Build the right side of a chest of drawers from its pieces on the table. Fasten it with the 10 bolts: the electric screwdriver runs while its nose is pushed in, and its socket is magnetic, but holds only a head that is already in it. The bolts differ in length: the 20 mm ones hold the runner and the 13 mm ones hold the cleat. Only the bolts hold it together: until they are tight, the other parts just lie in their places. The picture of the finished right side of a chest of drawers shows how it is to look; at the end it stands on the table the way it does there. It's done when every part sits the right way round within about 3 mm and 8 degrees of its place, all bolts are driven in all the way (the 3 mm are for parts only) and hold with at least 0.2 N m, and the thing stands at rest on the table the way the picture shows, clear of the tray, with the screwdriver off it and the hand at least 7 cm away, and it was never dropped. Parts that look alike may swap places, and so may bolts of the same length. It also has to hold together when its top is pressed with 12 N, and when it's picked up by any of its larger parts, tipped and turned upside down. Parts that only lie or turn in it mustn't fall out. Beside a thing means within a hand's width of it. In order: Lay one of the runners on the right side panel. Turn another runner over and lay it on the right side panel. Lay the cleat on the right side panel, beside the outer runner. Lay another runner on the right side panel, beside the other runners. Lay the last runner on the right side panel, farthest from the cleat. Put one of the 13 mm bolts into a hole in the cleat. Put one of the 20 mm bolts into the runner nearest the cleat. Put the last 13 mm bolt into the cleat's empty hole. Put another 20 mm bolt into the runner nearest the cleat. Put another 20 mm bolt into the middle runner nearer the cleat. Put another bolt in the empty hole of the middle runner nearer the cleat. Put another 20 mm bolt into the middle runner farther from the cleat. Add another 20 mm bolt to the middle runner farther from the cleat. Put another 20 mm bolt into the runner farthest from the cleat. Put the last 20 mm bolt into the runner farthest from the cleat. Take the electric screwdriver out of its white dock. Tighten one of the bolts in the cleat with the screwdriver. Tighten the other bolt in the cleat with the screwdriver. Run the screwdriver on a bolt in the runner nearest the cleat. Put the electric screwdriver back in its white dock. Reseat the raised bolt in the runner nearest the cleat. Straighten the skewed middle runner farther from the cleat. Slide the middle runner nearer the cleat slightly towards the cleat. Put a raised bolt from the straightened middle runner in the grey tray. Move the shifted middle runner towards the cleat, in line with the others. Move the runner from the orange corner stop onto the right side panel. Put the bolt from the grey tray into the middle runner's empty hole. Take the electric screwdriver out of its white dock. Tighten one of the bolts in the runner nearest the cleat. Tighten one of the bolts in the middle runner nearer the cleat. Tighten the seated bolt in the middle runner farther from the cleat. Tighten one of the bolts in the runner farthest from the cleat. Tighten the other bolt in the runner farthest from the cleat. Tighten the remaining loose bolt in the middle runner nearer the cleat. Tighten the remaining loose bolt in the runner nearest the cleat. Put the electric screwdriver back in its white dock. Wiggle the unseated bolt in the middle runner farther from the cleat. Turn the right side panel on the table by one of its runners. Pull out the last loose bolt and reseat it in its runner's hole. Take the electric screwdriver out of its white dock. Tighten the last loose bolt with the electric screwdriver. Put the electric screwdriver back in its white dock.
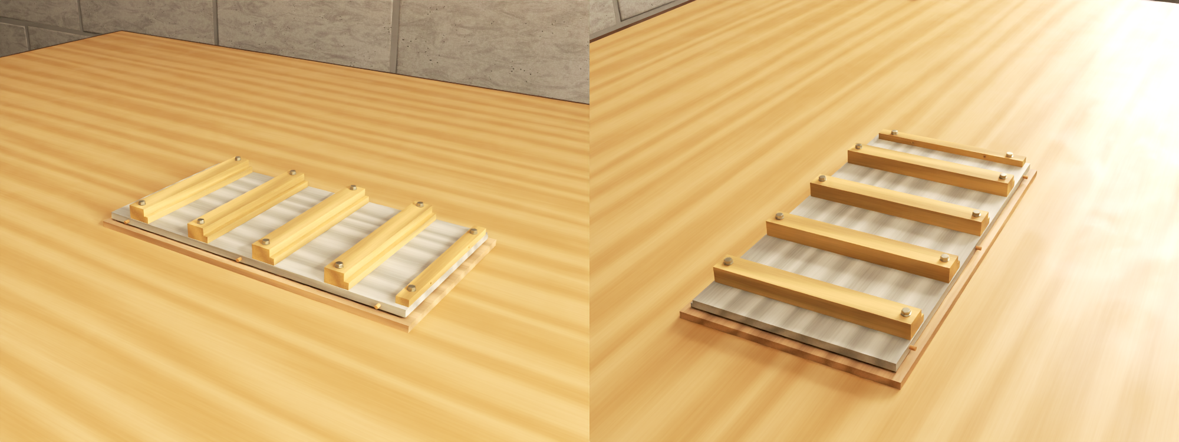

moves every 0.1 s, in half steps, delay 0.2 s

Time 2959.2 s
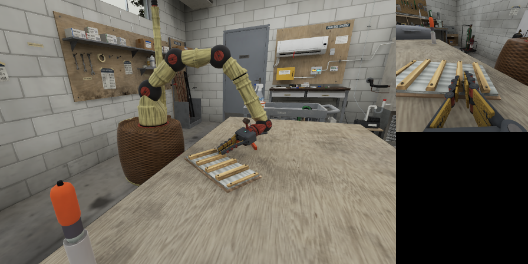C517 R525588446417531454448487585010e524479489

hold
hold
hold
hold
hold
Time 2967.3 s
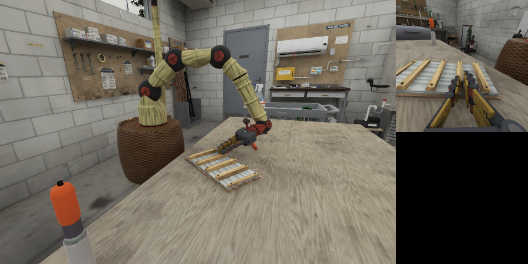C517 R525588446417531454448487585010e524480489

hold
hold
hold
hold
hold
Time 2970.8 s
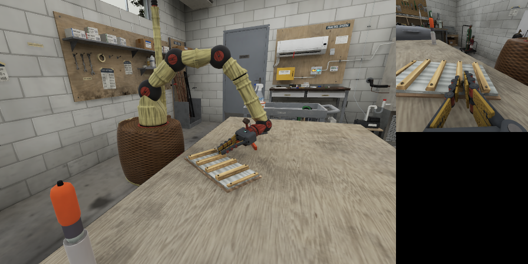C517 R525588446417531454448487585010e524480489

hold
hold
hold
hold
hold
hold
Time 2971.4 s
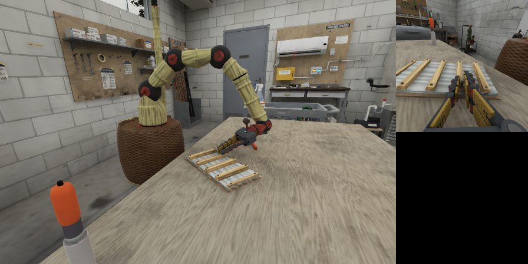C517 R525588446417531454448487585010e524480489

hold
hold
hold
hold
hold
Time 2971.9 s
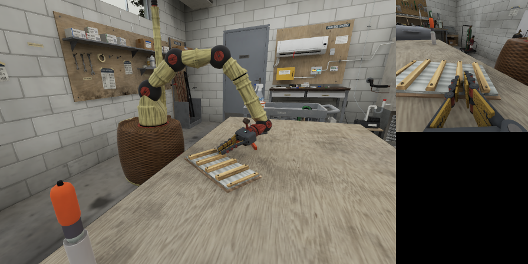C517 R525588446417531454448487585010e524480489

R497500501503500499496
hold
hold
hold
hold
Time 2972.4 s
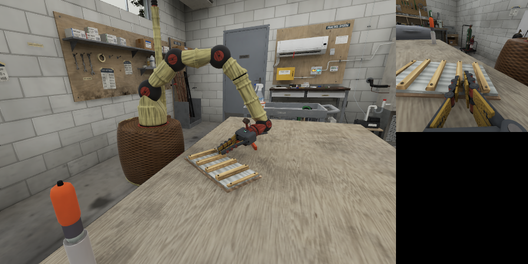C517 R525588446417531454448487585010e524480489

hold
hold
hold
hold
hold
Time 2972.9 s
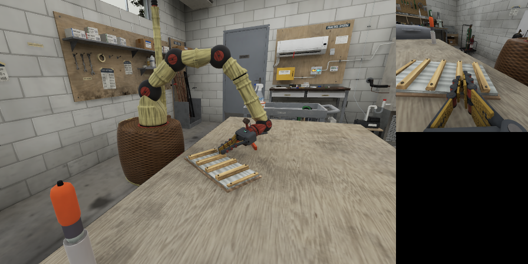C517 R525588447417531454448487585004e524480489

hold
hold
hold
hold
hold
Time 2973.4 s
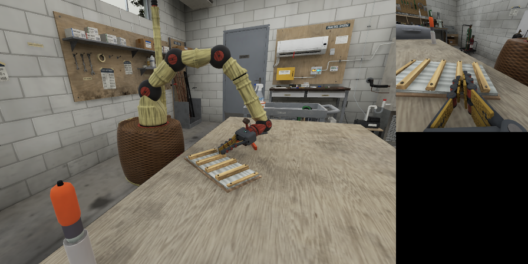C517 R525588447417531454448487585004e524480489

hold
hold
hold
hold
hold
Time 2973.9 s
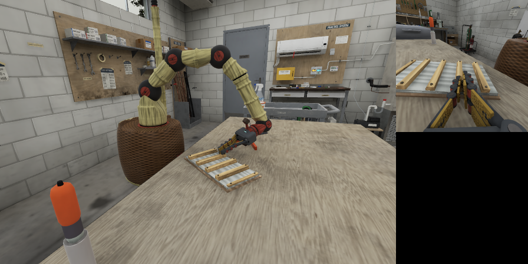C517 R525588447417531454448487585004e524480489

hold
hold
hold
hold
hold
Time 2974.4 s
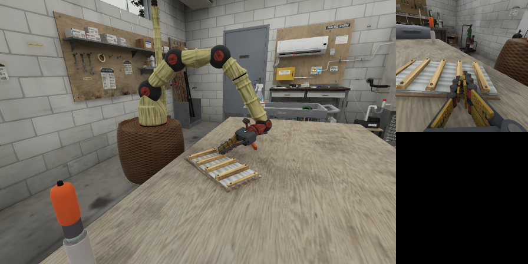C517 R525588447417531454449487585004e524480489

hold
hold
hold
hold
hold
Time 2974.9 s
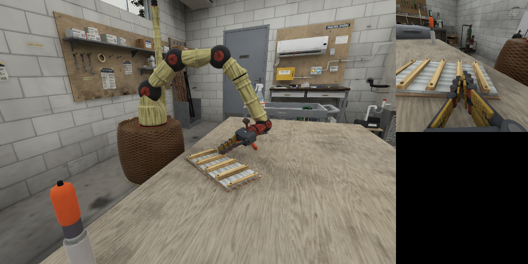C517 R525588447417531454449487585004e524480489

hold
hold
hold
hold
hold
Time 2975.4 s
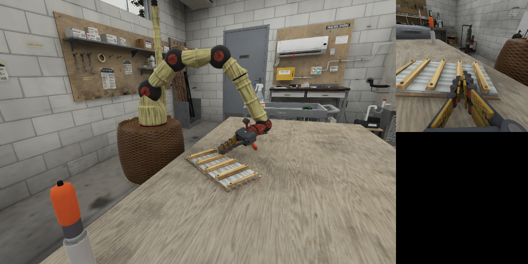C517 R525588447417531454449486585004e524480489

hold
hold
hold
hold
hold
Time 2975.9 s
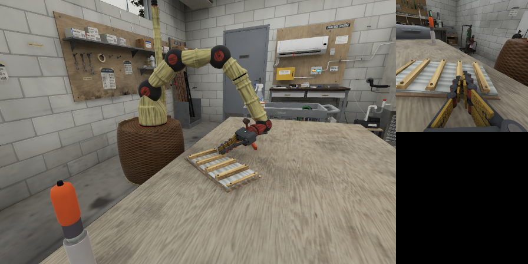C517 R525588447417531454449486585004e524480489

hold
hold
hold
hold
hold
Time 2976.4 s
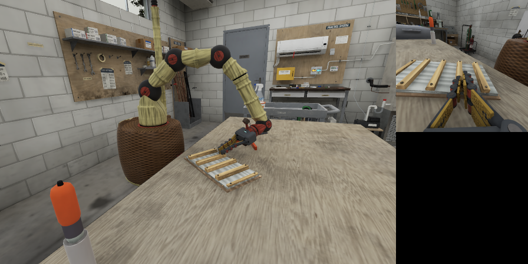C517 R525588447417531454448486585004e524480489

hold
hold
hold
hold
hold
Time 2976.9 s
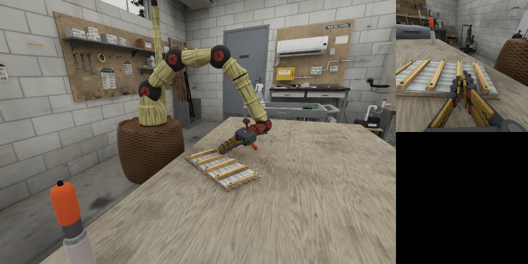C517 R525588447417531454449486585004e524480489

hold
hold
hold
hold
hold
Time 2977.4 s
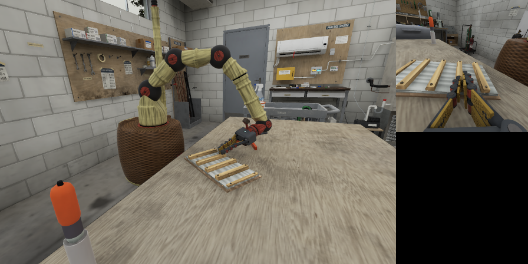C517 R525588447417531454449486585003e524480489

hold
hold
hold
hold
hold
hold
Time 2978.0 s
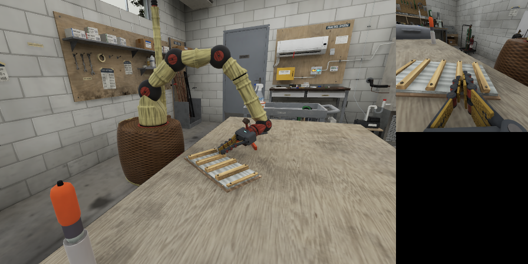C517 R525588447417531454449487585004e524480489

hold
hold
hold
hold
hold
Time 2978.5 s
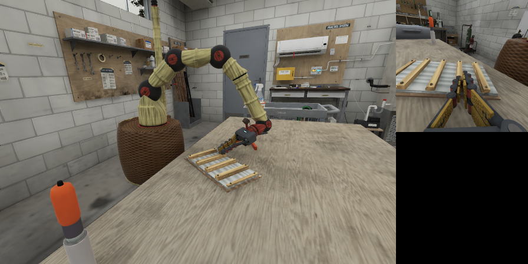C517 R525588447417531454449486585003e524480489

hold
hold
hold
hold
hold
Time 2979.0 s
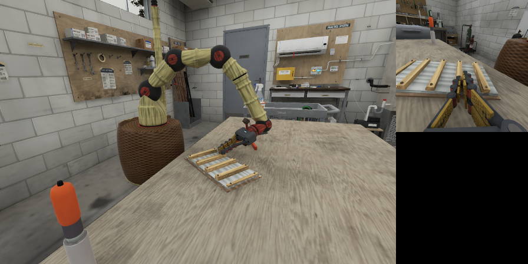C517 R525588447417531454449486585003e524480489

hold
hold
hold
hold
hold
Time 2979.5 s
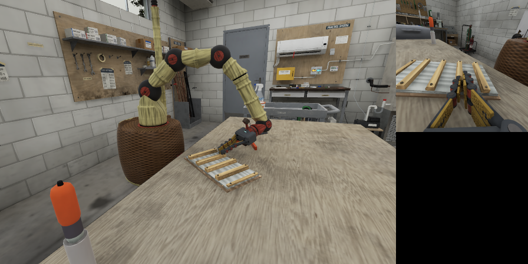C517 R525588447417531454449486585003e524480489

hold
hold
hold
hold
hold
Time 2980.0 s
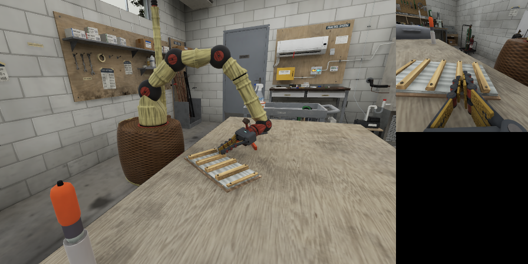C517 R525588447417531454449486585004e524480489

hold
hold
hold
hold
hold
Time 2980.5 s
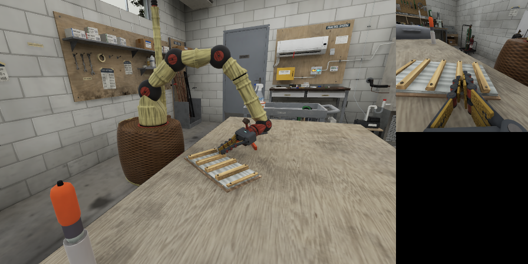C517 R525588447417531454449486585003e524480489

hold
hold
hold
hold
hold
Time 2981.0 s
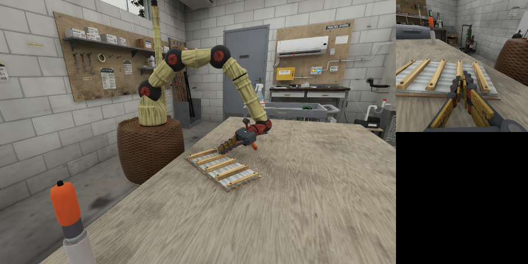C517 R525588447417531454449486585003e524480489

hold
hold
hold
hold
hold
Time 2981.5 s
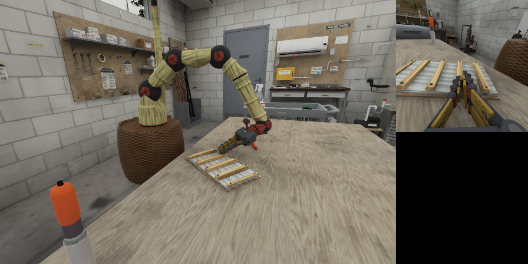C517 R525588447417531454449486585003e524480489

hold
hold
hold
hold
hold
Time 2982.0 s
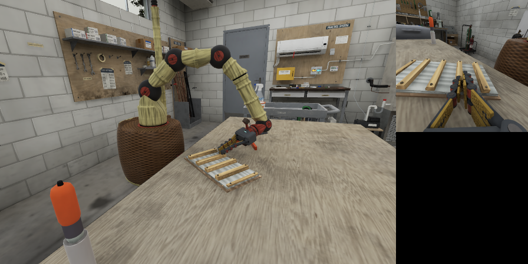C517 R525588447417531454449486585003e524480489

hold
hold
hold
hold
hold
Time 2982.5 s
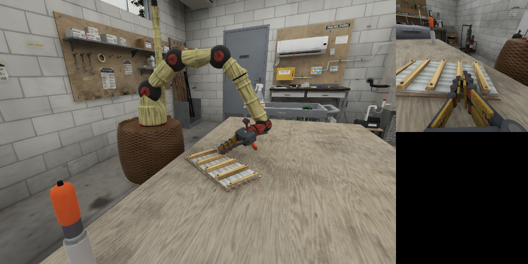C517 R525588447417531454449486585003e524480489

hold
hold
hold
hold
hold
hold
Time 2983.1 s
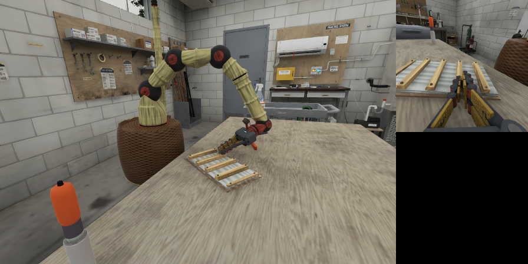C517 R525588447417531454449486585003e524480489

hold
hold
hold
hold
hold
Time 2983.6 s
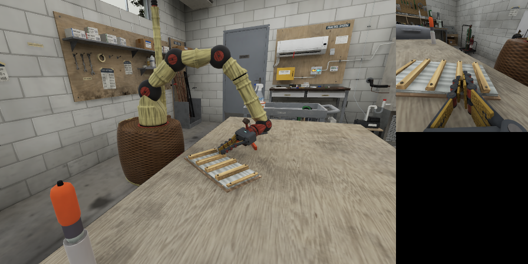C517 R525588447417531454449486585003e524480489

hold
hold
hold
hold
hold
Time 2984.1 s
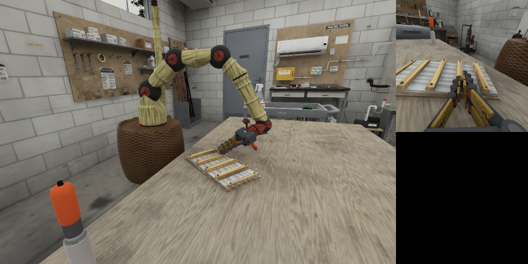C517 R525588447417531454449486585003e524480489

hold
hold
hold
hold
hold
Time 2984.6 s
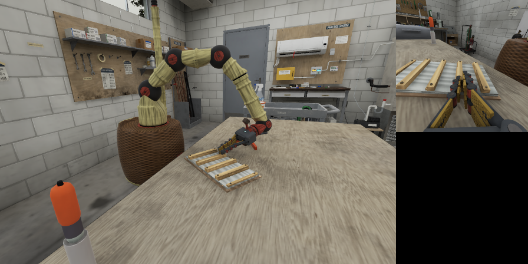C517 R525588447417531454449486585003e524480489

hold
hold
hold
hold
hold
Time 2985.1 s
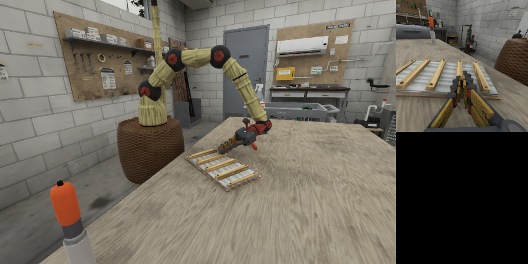C517 R525588447417531454449486585003e524480489

hold
hold
R499498497502500494500
R499500497503500493500
R499500497504500491500
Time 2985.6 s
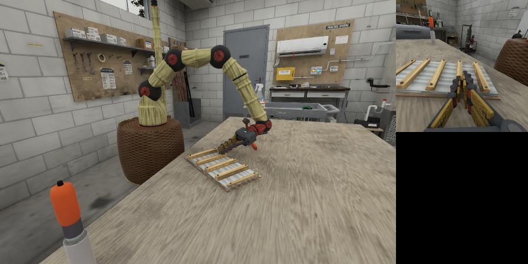C517 R525588447417532455449487585003e524479489

R499502497505498493500
R499502497505498493500
R499502497505500491500
R499502497505500491500
R499502497505500491500
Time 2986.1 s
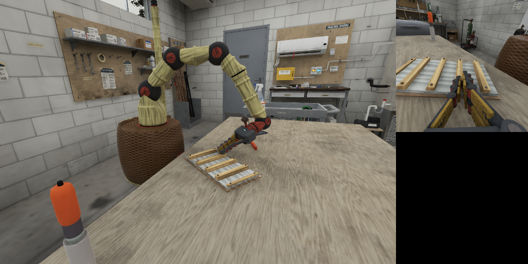C517 R524588446419537455448487584003e523476489

R499502497505500491500
R499502497505500491500
R497502497505498491500
R497502497505498491500
R497502497505500491500
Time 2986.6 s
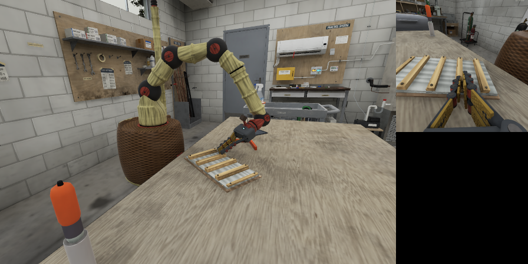C517 R524587446421544457447487584003e520472488

R497502497505500493500
hold
hold
hold
hold
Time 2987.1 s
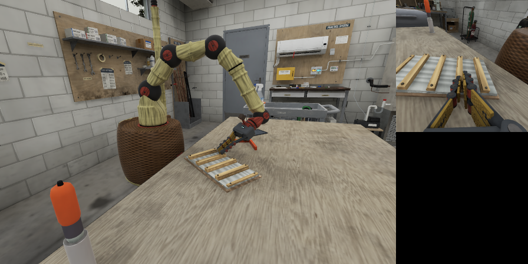C517 R524587446423548458447487584003e518469488

hold
hold
hold
hold
hold
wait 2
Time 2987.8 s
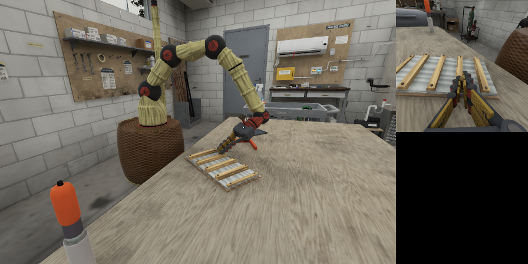C517 R524587446423548458447487584003e518469488

hold
hold
hold
hold
hold
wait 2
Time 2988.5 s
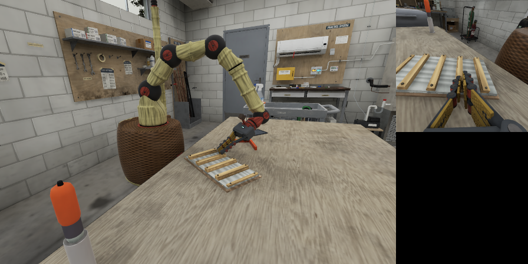C517 R524587446423548458447487583003e518469488

hold
hold
hold
hold
hold
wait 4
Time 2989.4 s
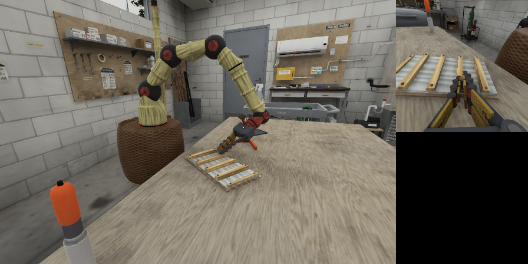C517 R524587446423548458447487583003e518469488

hold
hold
hold
hold
hold
hold
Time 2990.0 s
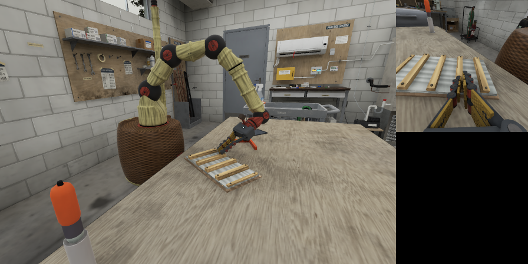C517 R524587446423548458447487583003e518469488

hold
hold
hold
hold
hold
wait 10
